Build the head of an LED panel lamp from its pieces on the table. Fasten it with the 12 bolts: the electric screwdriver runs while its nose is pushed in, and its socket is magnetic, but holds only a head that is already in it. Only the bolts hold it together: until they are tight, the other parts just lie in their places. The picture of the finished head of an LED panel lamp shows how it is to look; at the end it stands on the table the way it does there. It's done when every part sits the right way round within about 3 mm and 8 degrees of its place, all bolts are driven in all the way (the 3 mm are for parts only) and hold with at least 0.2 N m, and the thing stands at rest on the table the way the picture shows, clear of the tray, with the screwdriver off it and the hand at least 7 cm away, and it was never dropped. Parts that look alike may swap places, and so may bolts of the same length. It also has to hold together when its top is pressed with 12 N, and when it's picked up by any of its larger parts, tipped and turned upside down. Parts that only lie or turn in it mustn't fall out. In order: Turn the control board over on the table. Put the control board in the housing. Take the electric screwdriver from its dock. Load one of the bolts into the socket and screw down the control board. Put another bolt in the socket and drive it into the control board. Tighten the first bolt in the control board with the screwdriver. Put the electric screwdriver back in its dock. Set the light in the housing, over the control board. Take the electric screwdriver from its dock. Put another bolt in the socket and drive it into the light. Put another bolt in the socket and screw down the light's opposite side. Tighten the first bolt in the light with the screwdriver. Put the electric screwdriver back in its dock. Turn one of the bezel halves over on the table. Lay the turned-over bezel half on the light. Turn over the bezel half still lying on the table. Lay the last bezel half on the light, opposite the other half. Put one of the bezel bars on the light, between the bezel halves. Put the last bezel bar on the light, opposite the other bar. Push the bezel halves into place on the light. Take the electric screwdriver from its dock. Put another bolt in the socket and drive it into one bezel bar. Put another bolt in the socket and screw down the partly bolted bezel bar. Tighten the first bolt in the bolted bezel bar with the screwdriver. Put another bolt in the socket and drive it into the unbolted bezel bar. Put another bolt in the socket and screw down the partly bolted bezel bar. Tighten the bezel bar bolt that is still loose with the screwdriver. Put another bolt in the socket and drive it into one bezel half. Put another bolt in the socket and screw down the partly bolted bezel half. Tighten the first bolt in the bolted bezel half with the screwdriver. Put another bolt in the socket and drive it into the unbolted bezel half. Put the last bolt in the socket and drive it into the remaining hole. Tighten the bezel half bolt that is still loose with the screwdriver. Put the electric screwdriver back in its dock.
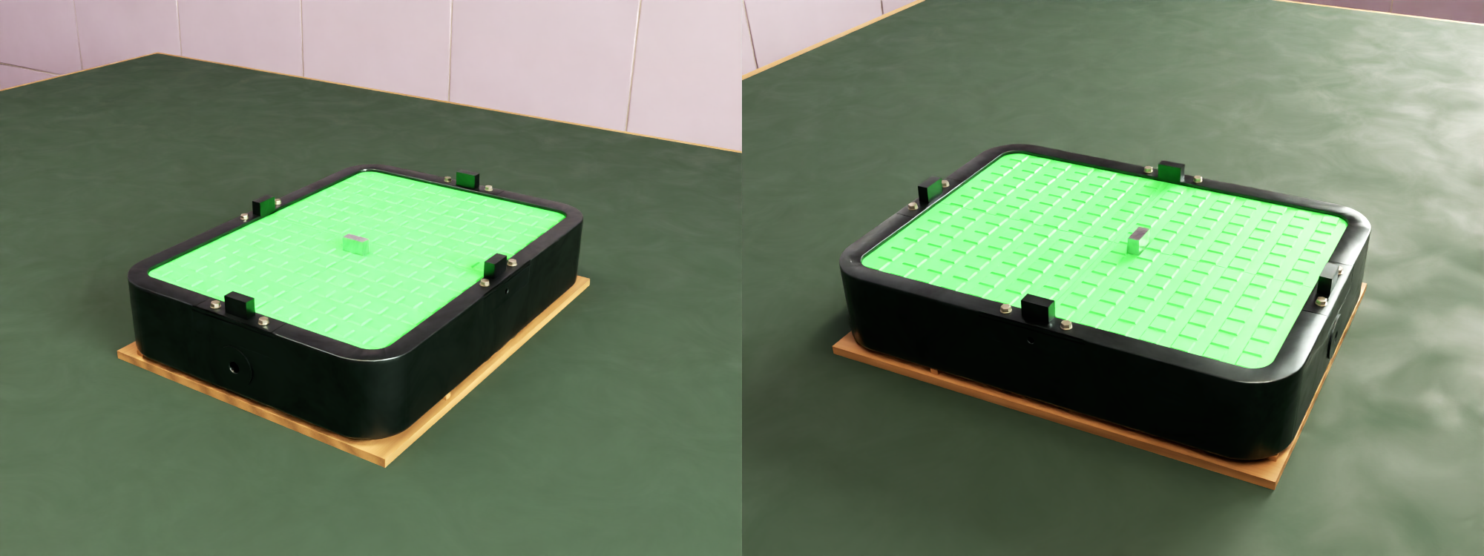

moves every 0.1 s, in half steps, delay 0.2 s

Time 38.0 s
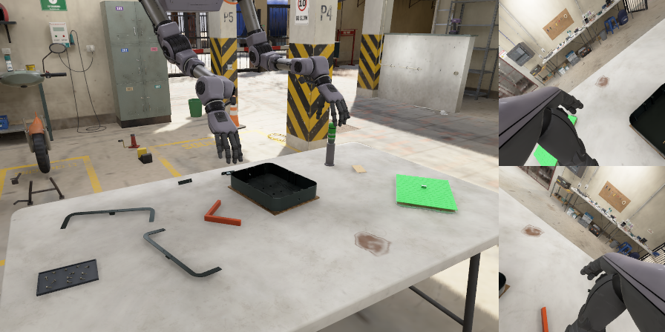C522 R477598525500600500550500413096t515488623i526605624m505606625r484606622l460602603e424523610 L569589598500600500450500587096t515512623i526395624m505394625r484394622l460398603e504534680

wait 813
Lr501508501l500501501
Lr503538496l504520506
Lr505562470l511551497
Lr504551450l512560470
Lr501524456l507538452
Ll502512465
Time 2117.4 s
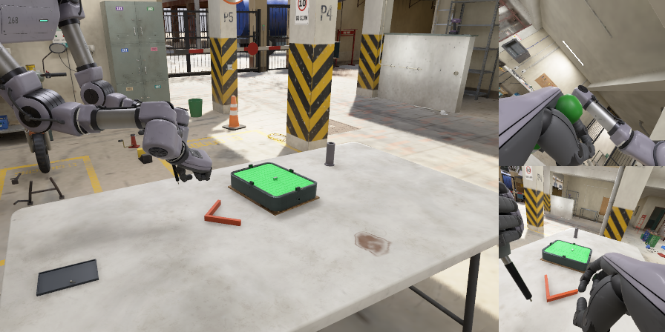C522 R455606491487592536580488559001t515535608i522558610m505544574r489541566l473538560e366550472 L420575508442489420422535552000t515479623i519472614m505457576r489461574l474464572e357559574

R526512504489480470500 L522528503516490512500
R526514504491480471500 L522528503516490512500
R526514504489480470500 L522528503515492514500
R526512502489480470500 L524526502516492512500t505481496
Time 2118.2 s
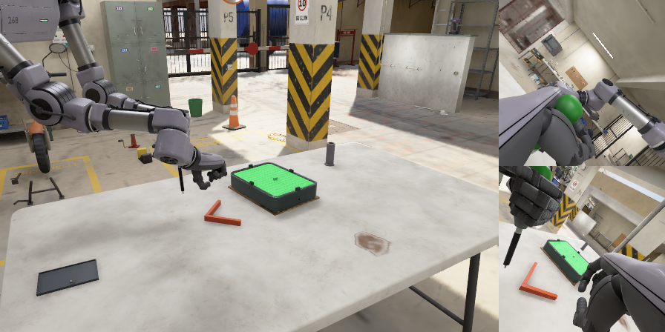C522 R467612492519596520549472583001t515535608i522558610m505544574r489541566l473538560e374545471 L430588509453496412412508547000t515479623i519472614m505457576r489461574l474464572e359559574

R510506500495492488500 L508510502507496504500
R504500499498496493500
R500500500
hold
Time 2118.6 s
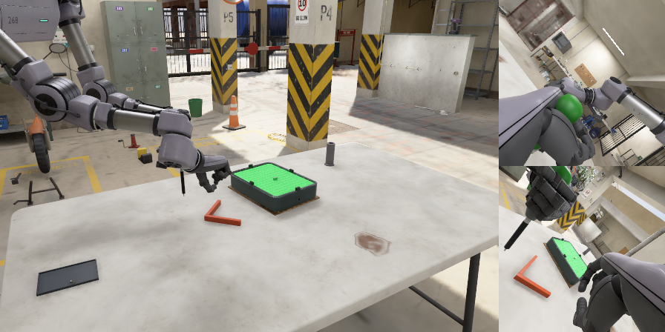C522 R471613492529594518539471588001t515535608i522558610m505544574r489541566l473538560e376544471 L432591509456499410410501544000t515479623i519472614m505457576r489461574l474464572e359559574

hold
hold
hold
hold
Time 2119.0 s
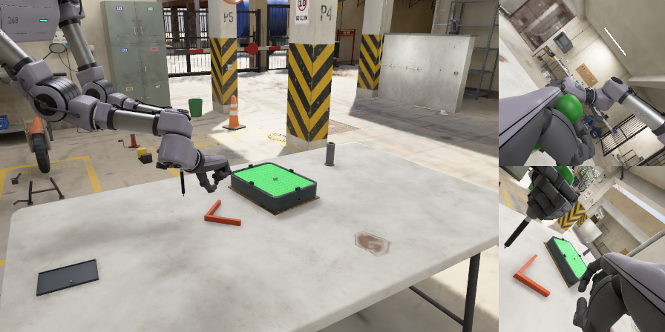C522 R471613492529594518539471588001t515535608i522558610m505544574r489541566l473538560e376544471 L432591508456499410410501544000t515479623i519472614m505457576r489461574l474464572e359559574

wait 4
Lt504481496i499515487
hold
Li499514487 B503503500
B509509499
B518518498
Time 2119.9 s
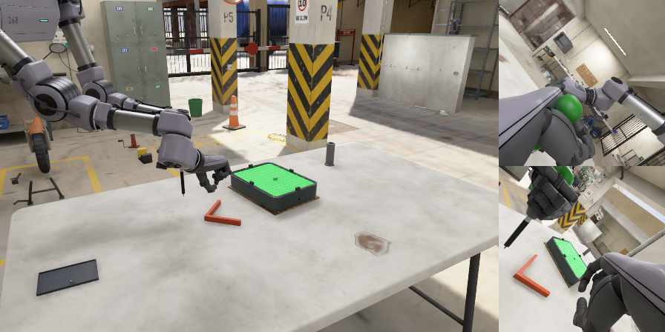C522 R471613492529594518539471588001t515535608i522558610m505544574r489541566l473538560e377544471 L432591508456499410410501544000t515478623i519472614m505457576r489461574l474464572e359559574

Li499515487 B527526497
B534534497
B539539497
B544544496
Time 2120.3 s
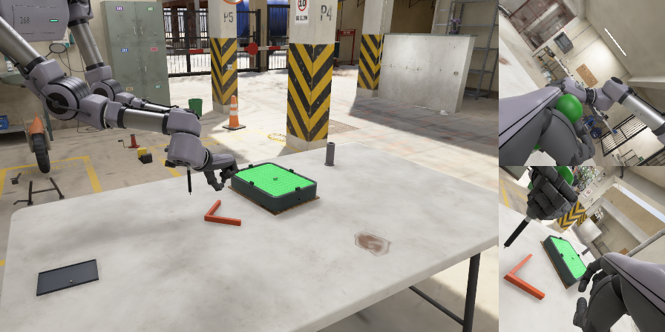C522 R480613498530594518539471587001t515535608i522558610m505544574r489541566l473538560e388544479 L441591515456499410410501544000t515478623i519472614m505457576r489461574l474464572e371559583

B547546495
B548547495
B546546496
B544544496
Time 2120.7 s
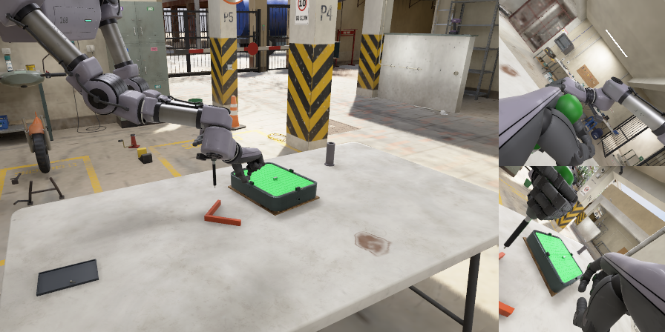C522 R501613513530594518540471587001t515535608i522558610m505544574r489541566l473538560e409544495 L462591530454499411411501546000t515478623i519472614m505457576r489461574l474464572e393559599

L500500500 B540540496
L500500498502500500500 B534534497
B526526498
B519518498
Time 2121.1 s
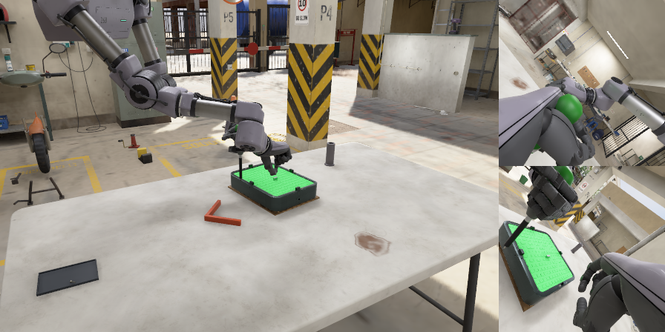C522 R521613527530594517541471586001t515535608i522558610m505544574r489541566l473538560e428544509 L483591544453499412412501547000t515478623i519472614m505457576r489461574l474464572e413559613

B511511499
L499500498
hold
hold
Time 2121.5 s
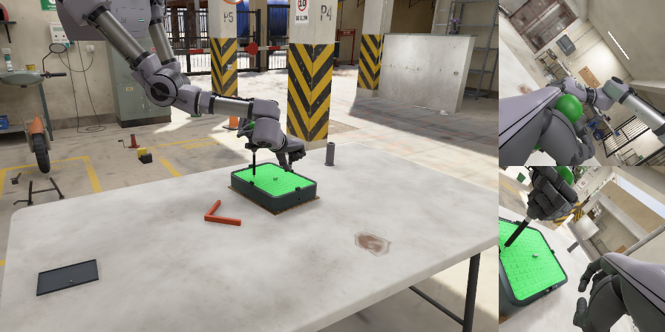C522 R529613532530594517542471586001t515535608i522558610m505544574r489541566l473538560e434544514 L491591550453499412412501547000t515478623i519472614m505457576r489461574l474464572e420559617

hold
hold
Li499514487
hold
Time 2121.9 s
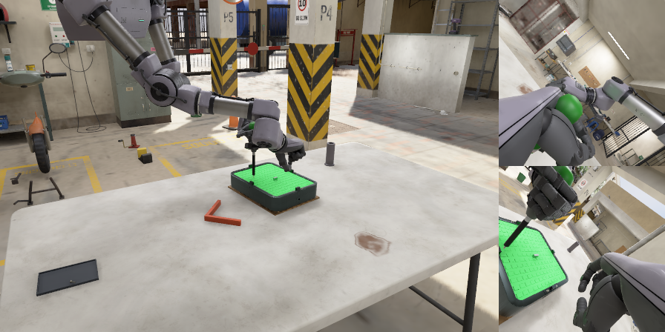C522 R529613532530594517542471586001t515535608i522558610m505544574r489541566l473538560e433544513 L490591549453499412412501547000t515478623i519472614m505457576r489461574l474464572e419559617

hold
Li499515487
hold
hold
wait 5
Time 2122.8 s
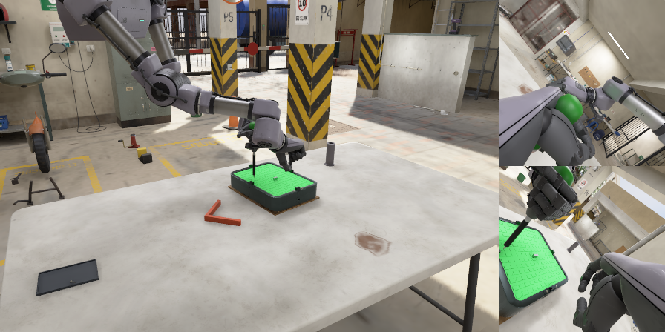C522 R529613532530594517542471586001t515535608i522558610m505544574r489541566l473538560e433544513 L490591549453499412412501547000t515478623i519472614m505457576r489461574l474464572e420559617

hold
hold
hold
hold
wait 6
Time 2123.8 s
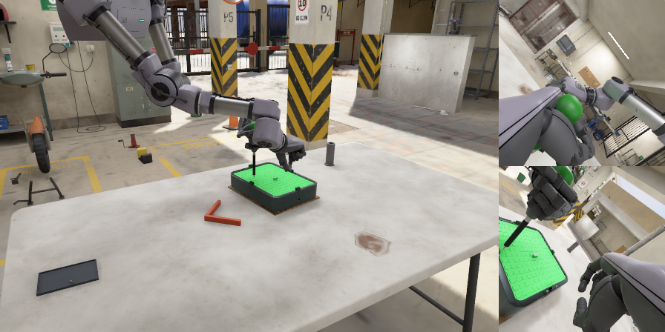C522 R529613532530594517542471586001t515535608i522558610m505544574r489541566l473538560e433544513 L490591549453499412412501547000t515479623i519472614m505457576r489461574l474464572e420559617

Li499514487
hold
hold
Li499515487
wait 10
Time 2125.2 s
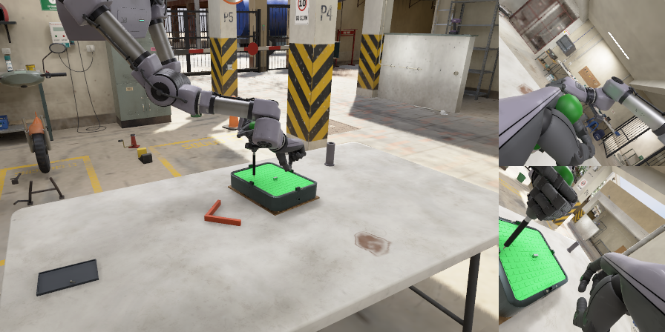C522 R529613532530594517542471586001t515535608i522558610m505544574r489541566l473538560e433544513 L490591549453499412412501547000t515478623i519472614m505457576r489461574l474464572e420559617

hold
hold
hold
hold
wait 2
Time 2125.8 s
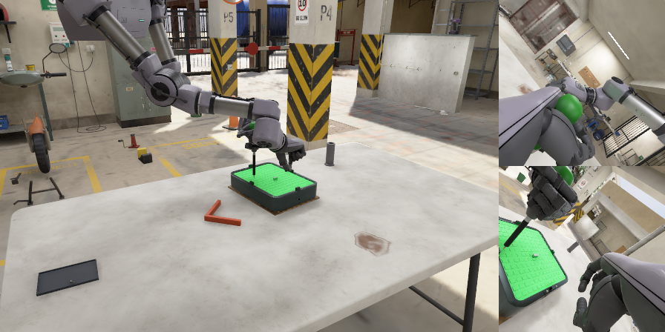C522 R529613532530594517542471586001t515535608i522558610m505544574r489541566l473538560e433544513 L490591549453499412412501547000t515478623i519472614m505457576r489461574l474464572e420559617

hold
Li499514487
hold
hold
Li499515487
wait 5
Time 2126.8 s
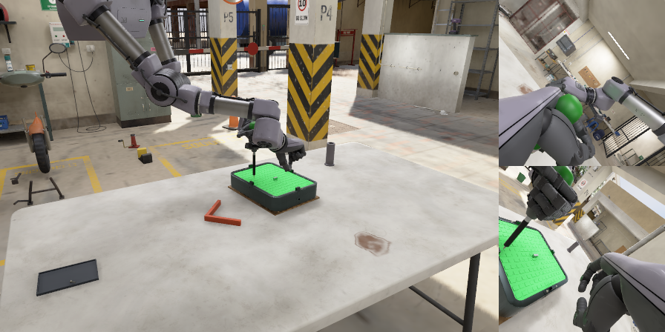C522 R529613532530594517542471586001t515535608i522558610m505544574r489541566l473538560e433544513 L490591549453499412412501547000t515478623i519472614m505457576r489461574l474464572e420559617

hold
hold
hold
hold
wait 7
